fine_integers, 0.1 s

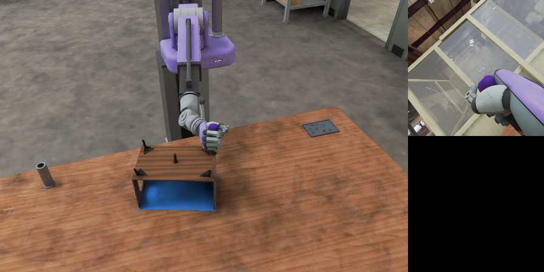R 827 -73 366, 65 75 12, 71 -65 27, 0, tips 36 65 101, 19 31 74, 5 29 74, -8 26 70, -20 27 70. Base. Camera 1567 -364 1031, -74 20 -64, 29 96 -3
82662,-7331,36622,-15566,-9918,-19850,0,3586,6548,10147,1906,3146,7350,548,2868,7401,-839,2563,6953,-2046,2707,6961,0,0,0

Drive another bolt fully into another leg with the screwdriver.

82635,-7341,36518,-15623,-9953,-19801,0,3330,7033,9868,1992,3046,6047,548,2833,7296,-922,2865,5353,-1647,2705,5260,0,0,0
